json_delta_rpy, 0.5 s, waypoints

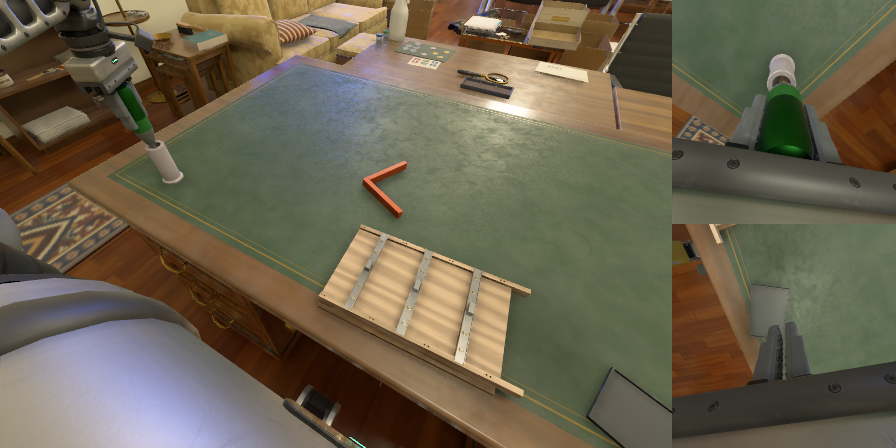R 392 -254 258, 0 0 -100, 100 0 0, 5. L 368 660 165, 0 -1 -100, -87 -50 0, 37. Base. Head 30 50. Camera 107 38 463, 56 32 -77, 49 -87 0

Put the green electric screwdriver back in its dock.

{"right": {"position": {"x": -0.2, "y": -0.3, "z": 0.0}, "grip": 0.07}, "left": {"position": {"x": 2.2, "y": 1.7, "z": -4.1}, "rotation": {"roll": 0.1, "pitch": 0.0, "yaw": 0.0}, "grip": 0.00}, "base": {"forward": 0.1, "left": 0.0, "turn_left": 0.0}}
